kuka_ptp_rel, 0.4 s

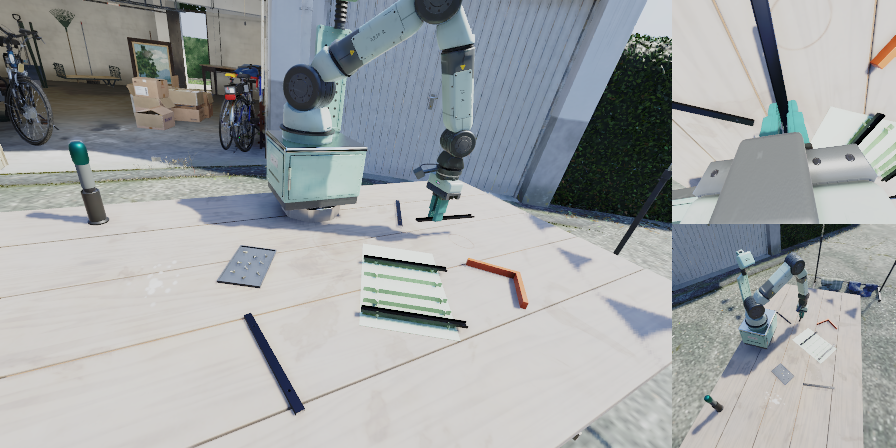R joints -42 48 9 116 -21 17 -16, 272 290 77, 0 0 -100, 99 -10 0, 13. Camera 861 -373 451, -77 43 -47, 43 90 11

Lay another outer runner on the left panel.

PTP_REL {A1 12.77, A2 -0.84, A3 -0.01, A4 1.73, A5 -1.58, A6 -1.31, A7 -6.36}
GRIP(9.7)
